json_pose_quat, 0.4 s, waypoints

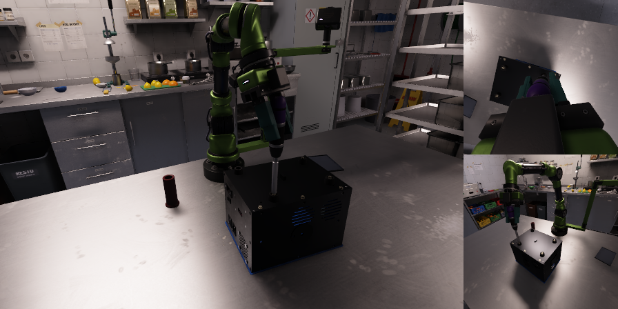R 479 -78 344, 39 13 -91, 34 -94 1, 35. Camera 886 -369 524, -83 38 -42, 43 90 -3
{"arm": {"position": [0.479, -0.078, 0.344], "rotation": [0.031, -0.963, -0.171, -0.206], "gripper": 0.035}}

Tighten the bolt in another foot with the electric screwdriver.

{"arm": {"position": [0.479, -0.078, 0.342], "rotation": [0.031, -0.963, -0.168, -0.208], "gripper": 0.000}}
